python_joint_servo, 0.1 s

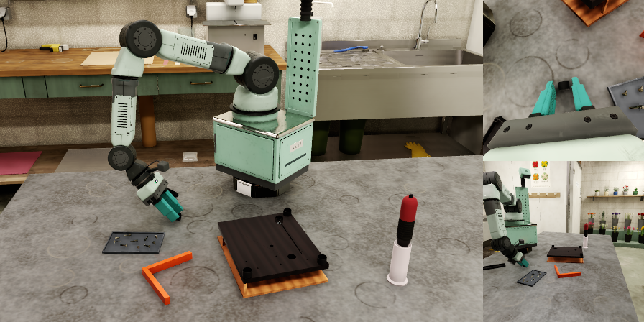R joints 29 65 11 105 20 44 20, 343 -57 23, -32 56 -76, 87 50 0, 34. Camera 1141 840 712, -71 -58 -40, -63 78 0
arm.servo_j([0.505, 1.134, 0.185, 1.836, 0.350, 0.776, 0.344])
arm.gripper.move(0.034)

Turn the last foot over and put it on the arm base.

arm.servo_j([0.367, 0.989, 0.138, 2.055, 0.373, 0.407, 0.411])
